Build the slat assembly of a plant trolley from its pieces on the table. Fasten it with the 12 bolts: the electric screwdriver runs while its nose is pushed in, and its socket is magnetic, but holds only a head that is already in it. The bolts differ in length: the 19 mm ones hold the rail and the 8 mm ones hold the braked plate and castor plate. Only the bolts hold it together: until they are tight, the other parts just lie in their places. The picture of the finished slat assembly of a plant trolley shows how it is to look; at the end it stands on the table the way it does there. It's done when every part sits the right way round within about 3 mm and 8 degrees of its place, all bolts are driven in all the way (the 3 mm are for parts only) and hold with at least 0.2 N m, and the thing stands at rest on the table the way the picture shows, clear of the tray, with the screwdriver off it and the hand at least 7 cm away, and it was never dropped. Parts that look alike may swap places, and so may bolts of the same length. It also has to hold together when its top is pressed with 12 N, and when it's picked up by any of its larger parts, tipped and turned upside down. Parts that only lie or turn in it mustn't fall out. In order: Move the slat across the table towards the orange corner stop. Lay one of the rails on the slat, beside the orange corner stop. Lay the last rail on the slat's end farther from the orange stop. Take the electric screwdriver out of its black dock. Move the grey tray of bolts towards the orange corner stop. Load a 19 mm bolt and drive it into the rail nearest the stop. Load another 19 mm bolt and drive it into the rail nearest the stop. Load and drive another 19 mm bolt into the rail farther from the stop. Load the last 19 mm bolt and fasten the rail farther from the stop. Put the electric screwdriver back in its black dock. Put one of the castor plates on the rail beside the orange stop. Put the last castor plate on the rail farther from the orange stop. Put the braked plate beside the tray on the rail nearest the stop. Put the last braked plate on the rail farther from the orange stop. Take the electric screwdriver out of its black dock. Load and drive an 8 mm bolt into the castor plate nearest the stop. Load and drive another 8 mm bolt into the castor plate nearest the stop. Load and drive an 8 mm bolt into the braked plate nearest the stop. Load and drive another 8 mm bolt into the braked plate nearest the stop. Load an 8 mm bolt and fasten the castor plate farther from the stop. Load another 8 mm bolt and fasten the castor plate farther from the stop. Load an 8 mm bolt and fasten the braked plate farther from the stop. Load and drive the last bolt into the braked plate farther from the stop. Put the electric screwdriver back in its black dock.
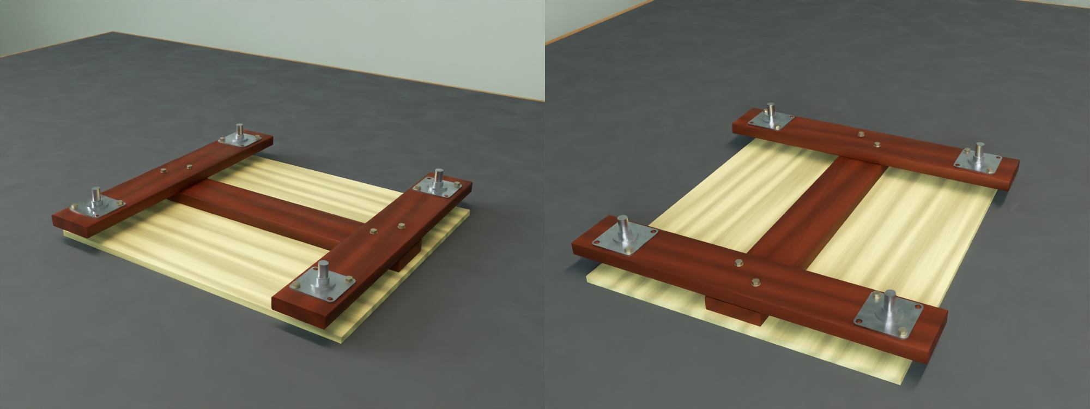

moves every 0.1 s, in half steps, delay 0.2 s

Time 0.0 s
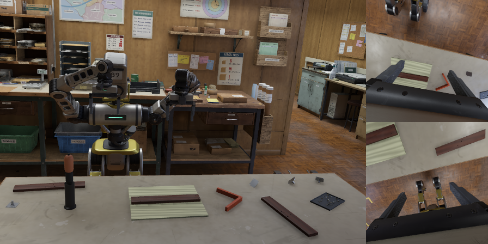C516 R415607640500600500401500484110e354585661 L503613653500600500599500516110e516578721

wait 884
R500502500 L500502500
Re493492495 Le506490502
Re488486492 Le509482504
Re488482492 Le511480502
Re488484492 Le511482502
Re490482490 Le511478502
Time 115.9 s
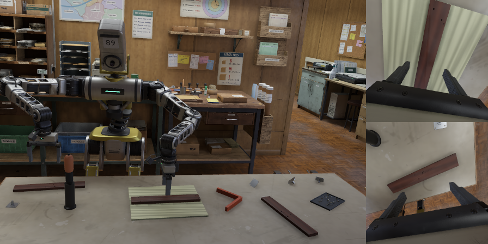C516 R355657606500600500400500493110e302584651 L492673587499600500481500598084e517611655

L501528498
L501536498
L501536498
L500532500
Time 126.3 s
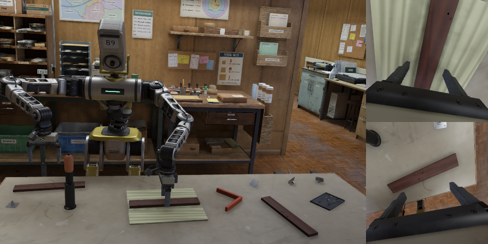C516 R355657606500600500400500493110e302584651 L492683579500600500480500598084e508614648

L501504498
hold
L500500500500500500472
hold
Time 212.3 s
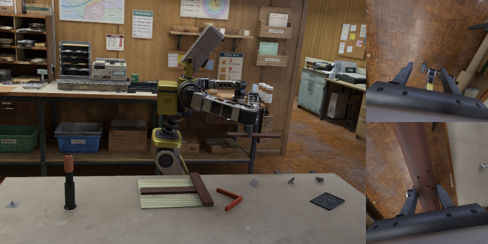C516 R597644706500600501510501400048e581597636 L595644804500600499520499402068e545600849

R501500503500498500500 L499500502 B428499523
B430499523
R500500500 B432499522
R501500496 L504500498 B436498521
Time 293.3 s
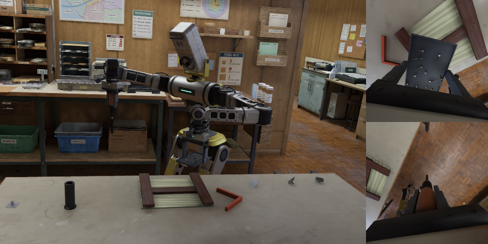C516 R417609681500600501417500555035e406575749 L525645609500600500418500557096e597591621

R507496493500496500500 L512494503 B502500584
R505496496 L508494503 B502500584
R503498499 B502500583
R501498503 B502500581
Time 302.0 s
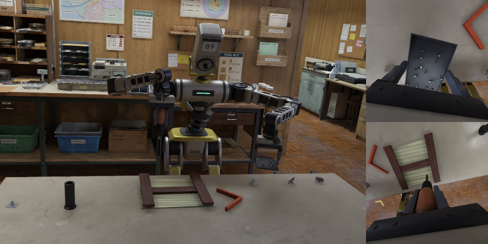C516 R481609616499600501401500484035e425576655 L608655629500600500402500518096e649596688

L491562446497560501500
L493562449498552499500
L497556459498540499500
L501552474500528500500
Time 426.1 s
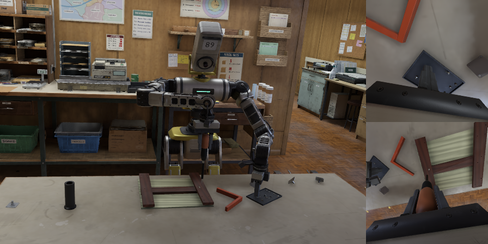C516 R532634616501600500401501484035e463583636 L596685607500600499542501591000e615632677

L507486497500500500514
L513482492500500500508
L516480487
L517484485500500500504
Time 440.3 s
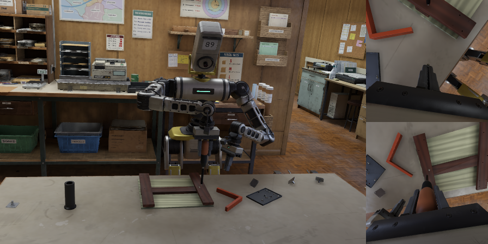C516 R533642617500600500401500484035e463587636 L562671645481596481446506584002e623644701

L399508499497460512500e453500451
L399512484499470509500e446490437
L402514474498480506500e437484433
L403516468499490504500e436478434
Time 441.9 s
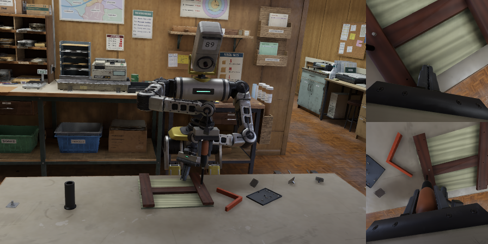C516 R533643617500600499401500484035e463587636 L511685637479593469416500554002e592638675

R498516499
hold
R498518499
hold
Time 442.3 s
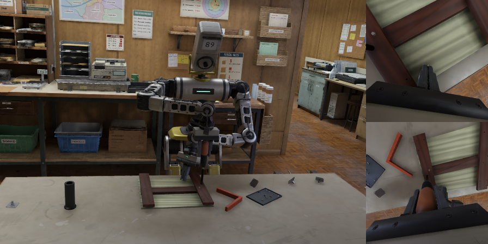C516 R533643617500600499401500484035e463587636 L511685637479593468416500554002e592638675

hold
R497518501
hold
hold
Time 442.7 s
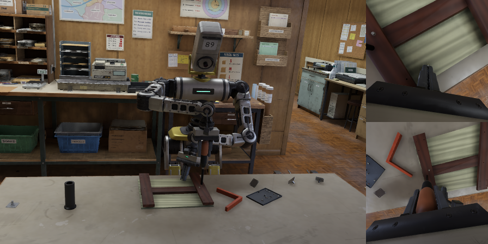C516 R533643617500600500401500484035e463587636 L511685637479593469416500554002e592638675

hold
R500518500
hold
hold
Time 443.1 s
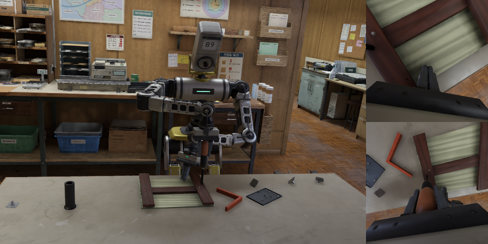C516 R533643617501600499401500484035e463588636 L511685637479593469416500554002e592638675

hold
hold
R497516501
hold
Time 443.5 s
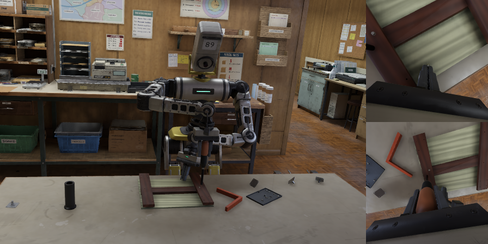C516 R533643617500600499401500484035e463588636 L511685637479593469416500554002e592638675

hold
R498516499
R498518499
hold
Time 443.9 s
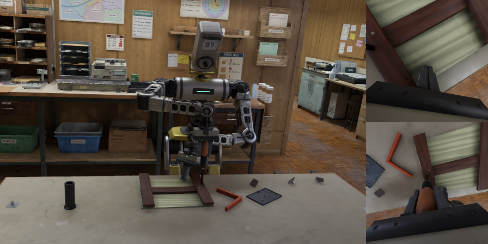C516 R533643617501600499401500484035e463588636 L511685637479593469416500554002e592638675

hold
hold
hold
hold
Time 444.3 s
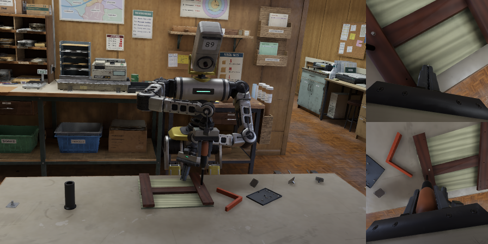C516 R533644617501600500401500484035e463588636 L511685637479593469416500554002e592638675

hold
hold
hold
hold
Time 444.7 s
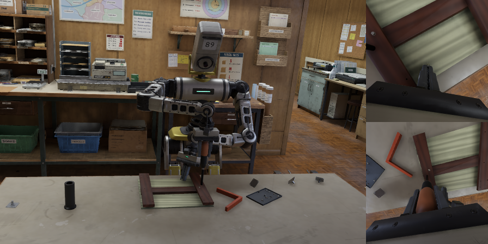C516 R533644617501600499401500484035e463588636 L511685637479593469416500554002e592638675

hold
hold
hold
hold
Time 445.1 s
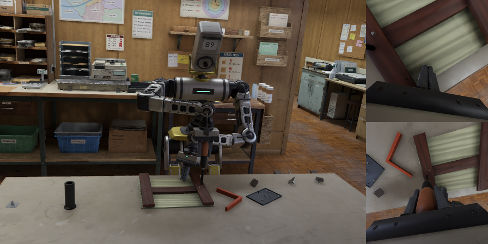C516 R533644617500600499401500483035e463588636 L511685637479593469416500554002e592638675

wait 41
R497512501
R497508501
R498502499
R500496500
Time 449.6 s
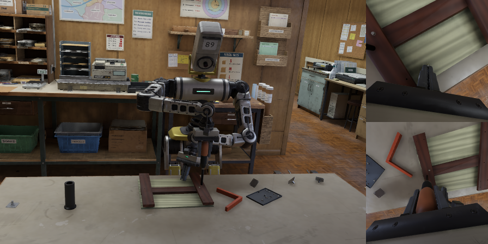C516 R533644617501600499401501484035e463588636 L511685637479593469416500554002e592638675

R500494500 L500502500
R500494500 L500498500
R498492499 L502486501
R498490499 L504470501499504502500
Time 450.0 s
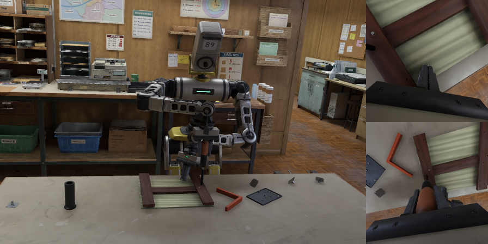C516 R533643617501600499401500484035e463587636 L511685637479593469416500554002e592639675

R500484500 L513454499497512505500
R501480503 L527446496493520510500
R501464503501500496500 L544442496490530515500
R499446504501500491500e483474503 L559446499489540519500
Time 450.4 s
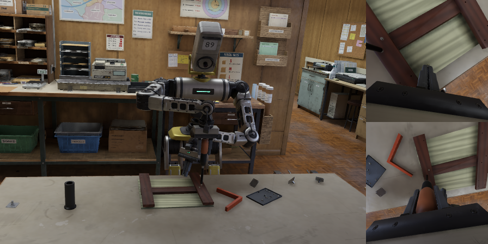C516 R532640616501600500401501484035e463587636 L513677637475592469420498559002e594637674

R500428507501500484500 L569452499486548524500
R501420513503500478500 L575460500485552526500
R502422518505500472500 L578466500485554526500
R504428522505500465500 L579468498485554526500
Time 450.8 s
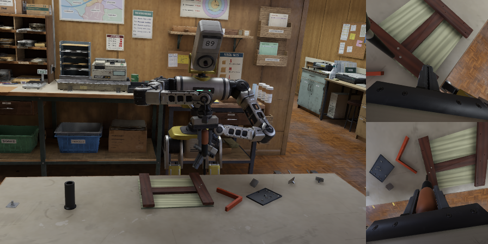C516 R533628618510600500402510484035e459582636 L527666636452583471442495581002e616630678

R505448528505500457500 L584482497486548524500
R506472531507500454500 L587496496486538520500
R504504529507500458500 L580506499490528515500
R501532527504500466500 L569512501493518510500
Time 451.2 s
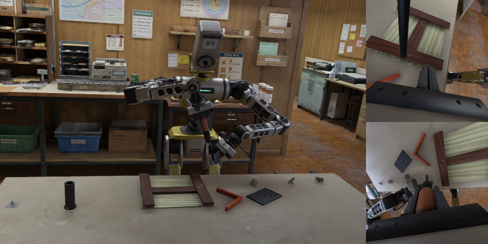C516 R533615623537593504408537485035e448582640 L544661636430570484475497597002e637621688

R500552524503500478500e458540527 L550512501497510505500
R500556517503500488500 L532510500499506502500
R499546512502500494500 L516506499
R499532509
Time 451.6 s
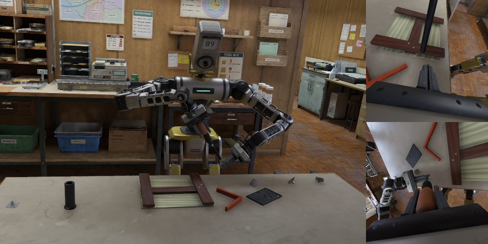C516 R534623629556583506418556486035e437592646 L558663636424565490487500599002e644619697

R499516504
hold
hold
hold
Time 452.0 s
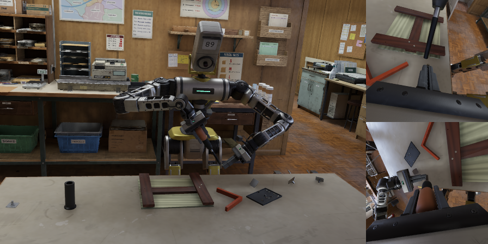C516 R534629630557582506419558487035e434595648 L559663635424565490487500599002e644619697

R499498502
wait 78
R502500501
R505500506
R509502511
R511504512
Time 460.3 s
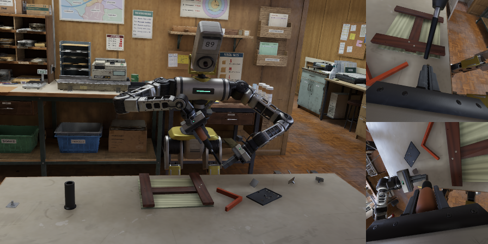C516 R534629630557582506419558487035e435595648 L559663635424565490488500599002e644619697

R512506511
R513508506
R511510502
R510510500
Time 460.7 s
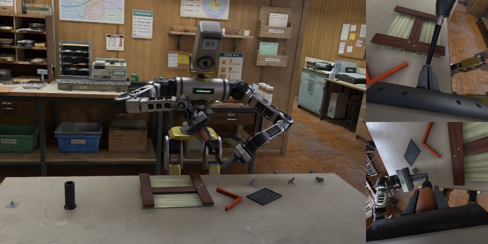C516 R537630632557582506419558487035e436596647 L559663635425565490488500599002e644619697

R510512500
R509512501 L496492499
R509512501
hold
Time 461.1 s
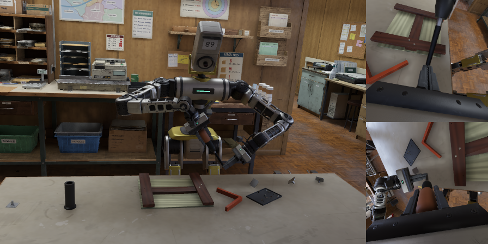C516 R538632632557582507419557486035e437597646 L560664636425566491487500599001e644619697

L491490499498500506500
L491492496499500509500
L491492496498500513500
L491492496496500517500
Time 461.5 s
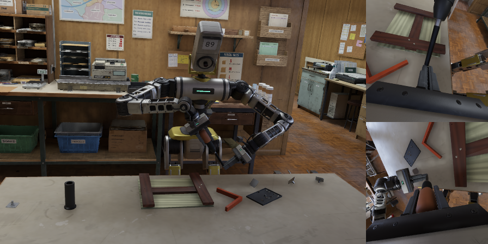C516 R538632632557582506419557486035e438597646 L560665636425565491487500599001e644619698

L492492497494500515500
hold
R502504504 L492490497498500506500
R497496505 L492490497
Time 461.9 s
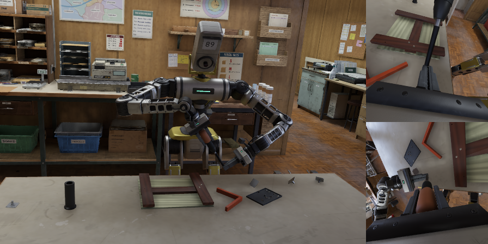C516 R539632632557582506419557486035e438597646 L560665636420559490487500599002e644621700

R492490504 L494488498
L496492499
R499498502 L497494498
hold
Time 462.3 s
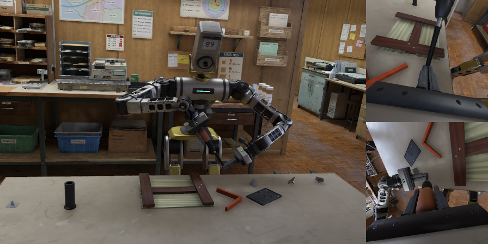C516 R537631633557582506419558486035e437597647 L559664635419558490487500599002e644622700

L498496499
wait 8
R500500500
R498496499
R495492497
R495488494
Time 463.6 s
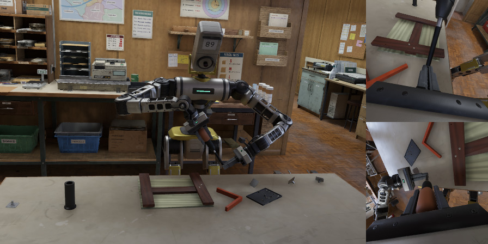C516 R537630632557582506419558487035e437597647 L559664635419558490487500599002e644622700

R494488491
R494488491
R496490492
R497492493 L500502500
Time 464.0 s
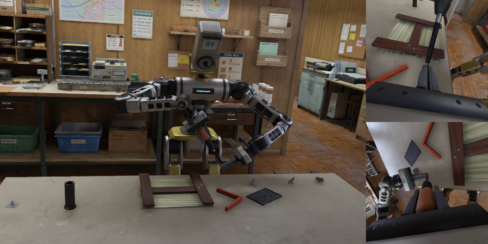C516 R536629631557582507419558487035e436596647 L559663635419557489487500599002e644622700

hold
R501498498
hold
hold
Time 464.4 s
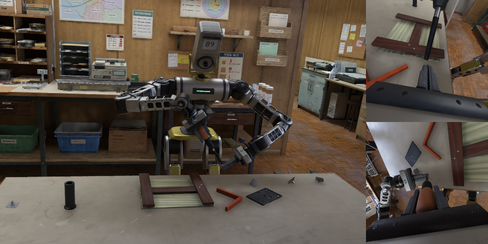C516 R536627630557582506419558487035e436595647 L559664635419557489487500599002e644622700

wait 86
R499502504
R500506510
R502510511
R505512511
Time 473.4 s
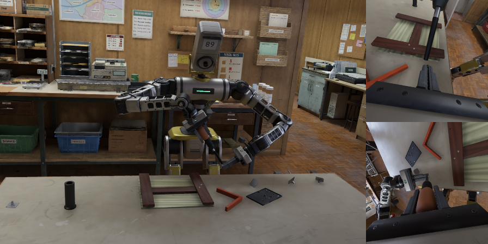C516 R536628630557582506419558487035e436596647 L559664635419557490487500599002e644622700

R507512507
R508510503
R507510500
R508512503
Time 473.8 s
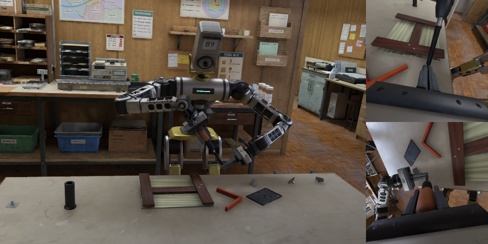C516 R537630632557582506419558487035e436597647 L559664635419557490487500599002e644622700

R508512503 L497494501
R507510505
R505508503
hold
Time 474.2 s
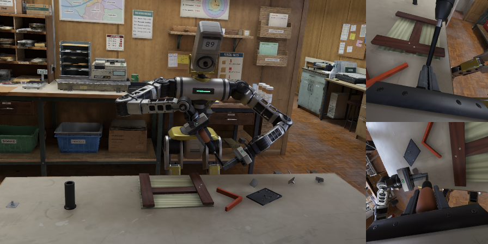C516 R538632632557582506419558486035e437598647 L559665635419558490487500599002e644621700

hold
R505506503
hold
hold
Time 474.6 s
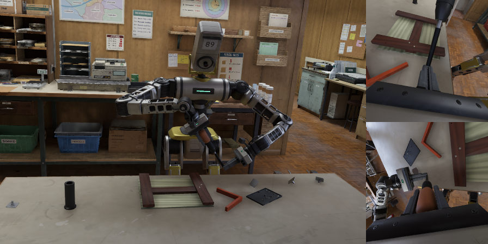C516 R538632633557582507419557486035e437598646 L560665635420559490487500599001e644621700

hold
hold
R497498501
R491490499e492488502
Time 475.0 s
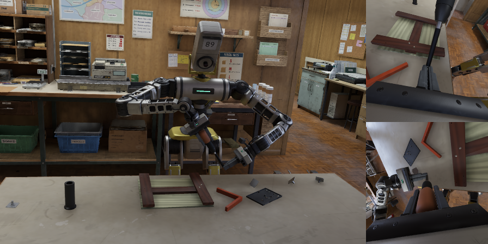C516 R538633633557582506419557486035e438598646 L560665635419558490487500599002e644621700

R494490498
hold
hold
hold
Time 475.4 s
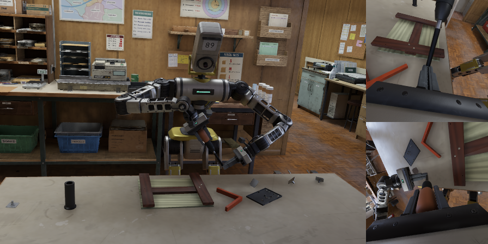C516 R537631632557582507419558487035e436596647 L559664635419557490487500599001e644622700

hold
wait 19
L500502500500500500514
hold
hold
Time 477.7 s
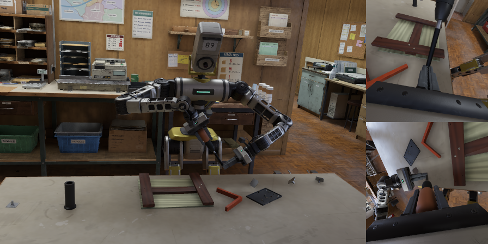C516 R537631632557582507419558487035e436596647 L559664635419557489487500599002e644622700

hold
L502498501
L506494502
R497496498 L516492501501500498503
R491494496499500502500 L529490496501502496500
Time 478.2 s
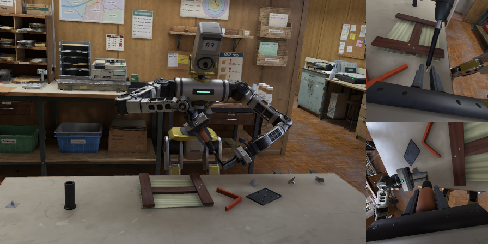C516 R537631632557582506419558487035e436596647 L559664635419557490487500599016e644622700

R480492491499500504500 L544494489501504488494
R459490482499500509500 L561504478500506476500
R440492471498500513500 L573518467499508466497
R424500463498500518500 L582526454499512456500
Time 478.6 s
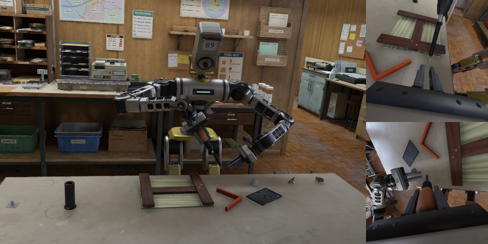C516 R534630631555583506418555486035e436596647 L567662634422563491489501599013e646620700

R414508456497500522500 L586532445501514450500
R408508454496500524500 L588536442500512447500
R406506453496500524500e477480516 L590538443500512447497
R406506453496500524500 L590536443500514447500e466474443
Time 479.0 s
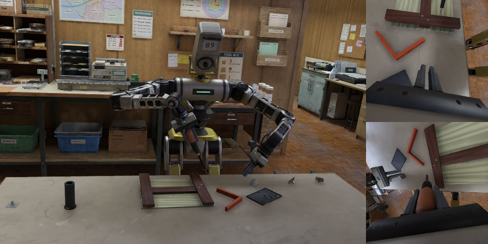C516 R517631623543590504411543485035e430593651 L584668623446584497499503600009e644615692

R409504452498500525500e487484513 L587534443499514448495
R409502452498500525500 L579528448498512453500e462480452
R407508456498500525500e490494508 L568528457498510460500
R405506455496500524500 L549518468499508470500
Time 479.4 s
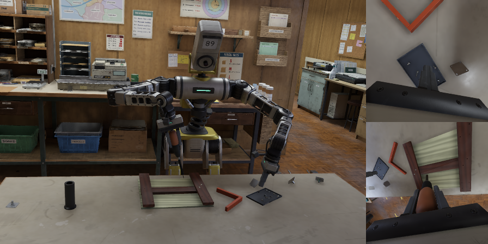C516 R497632613526597503405526484035e426588654 L603675611481598500509502600000e637609680

R408500457497500522500 L529506479498504482500
R418502464498500521500
R434502469498500518500
R454500478497500512500 L502500501
